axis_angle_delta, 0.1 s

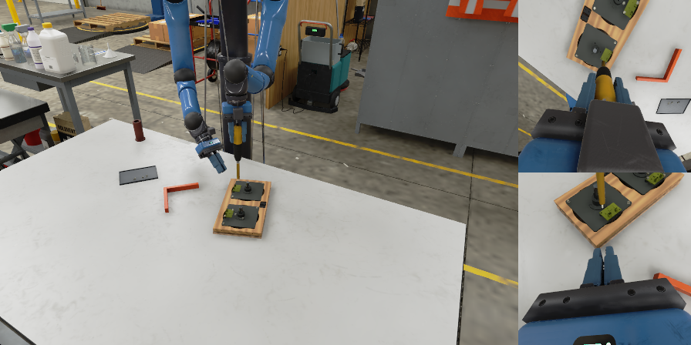R 542 40 56, 51 56 -65, 79 -60 11, 7. L 613 120 234, 14 2 -99, 26 -97 2, 31. Base. Camera 1657 290 791, -83 -8 -55, -9 100 1

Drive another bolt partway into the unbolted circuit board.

right position: 1.4 4.3 0.1; rotation: 0.30 0.74 0.60 5.4; gripper: 0.9
left position: 0.3 0.4 -0.2; rotation: 0.99 -0.04 0.11 0.5; gripper: 0.0
base: 0.0 0.0 0.0
